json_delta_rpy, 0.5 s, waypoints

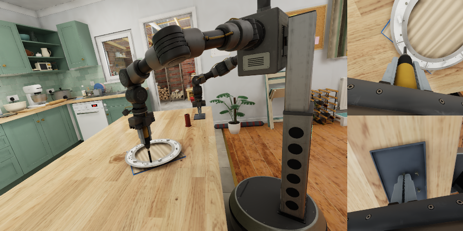R 571 -112 18, -3 4 -100, -84 -54 0, 2. L 396 628 143, 0 0 -100, 0 -100 0, 30. Base. Camera -186 1061 440, 65 -71 -28, -76 -63 -15

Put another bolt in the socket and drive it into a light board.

{"right": {"position": {"x": -3.2, "y": 8.6, "z": 16.3}, "rotation": {"roll": 6.1, "pitch": -7.3, "yaw": 30.3}, "grip": 0.00}, "left": {"position": {"x": 0.7, "y": 0.0, "z": -4.3}, "grip": 0.01}}
